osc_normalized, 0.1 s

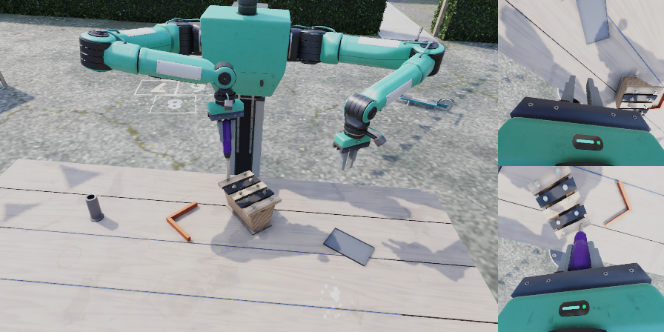R 429 -28 1056, 11 5 -99, 42 -91 0, 28. L 481 372 1012, -1 0 -100, 50 -86 0, 22. Base. Camera 1412 95 1659, -81 -4 -59, -7 100 4

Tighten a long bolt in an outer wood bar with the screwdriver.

[0.005, 0.002, -0.004, 0.000, 0.000, 0.000, 0.99, 0.000, 0.000, 0.000, 0.000, 0.000, 0.000, 0.58, 0.000, 0.000, 0.000]
